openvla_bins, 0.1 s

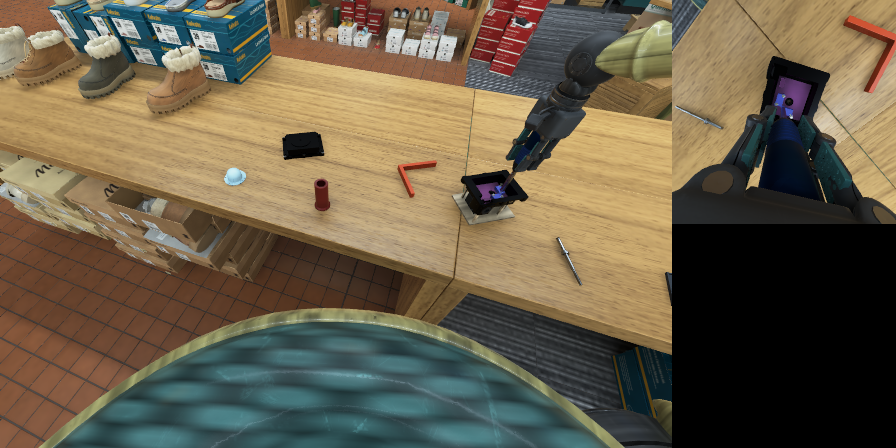R 466 -162 690, -1 58 81, -19 -80 57, 31. Base. Camera 653, 0 -59 -81

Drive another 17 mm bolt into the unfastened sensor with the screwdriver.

128 128 129 128 128 128 0 128 128 128
